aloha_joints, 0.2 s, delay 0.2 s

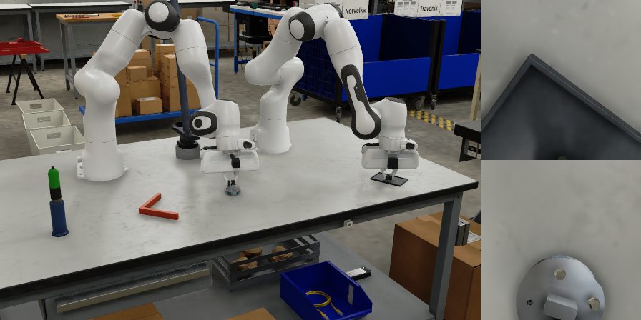R joints 96 36 -38 140 18 7 60, 393 4 30, 32 -9 -94, -23 -97 2, 6. L joints 1 35 -19 126 35 22 -74, 565 556 18, 5 -2 -100, 44 90 0, 6. Camera 1992 -768 749, -84 42 -34, 45 89 1
[0.014, 0.609, -0.326, 2.196, 0.615, 0.391, -1.286, 0.08, 1.680, 0.632, -0.665, 2.444, 0.317, 0.122, 1.042, 0.08]

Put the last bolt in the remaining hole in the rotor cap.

[0.009, 0.618, -0.321, 2.190, 0.619, 0.386, -1.287, 0.10, 1.680, 0.631, -0.664, 2.444, 0.317, 0.122, 1.042, 0.00]
